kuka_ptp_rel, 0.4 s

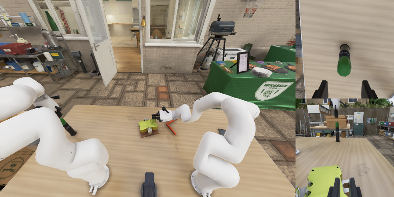R joints -24 35 36 126 81 65 -154, 474 -29 122, -7 99 -12, 100 7 0, 14. L joints -22 -6 -28 115 -3 70 -45, 340 683 272, 0 1 -100, 8 -100 -1, 52. Camera -76 4 816, 75 4 -66, 5 -100 0

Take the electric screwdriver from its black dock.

R: GRIP(13.7)
L: PTP_REL {A1 0.21, A2 2.84, A3 -0.66, A4 3.67, A5 1.36, A6 -5.99, A7 -7.97}
L: GRIP(51.6)
